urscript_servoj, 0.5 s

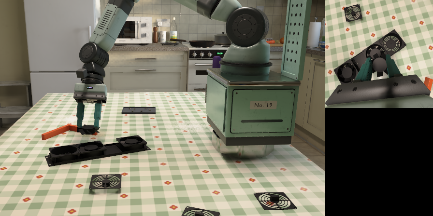R joints 28 58 25 102 20 27 62, 490 -3 87, 7 50 -87, 100 -8 4, 40. Camera 362 1009 400, -10 -96 -25, -100 10 1
servoj([0.4965, 1.0095, 0.4350, 1.7850, 0.3494, 0.4770, 1.0750])
rq_move(145)

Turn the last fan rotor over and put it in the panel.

servoj([0.2908, 1.1138, 0.3812, 1.5497, 0.3798, 0.5198, 1.2780])
rq_move(158)
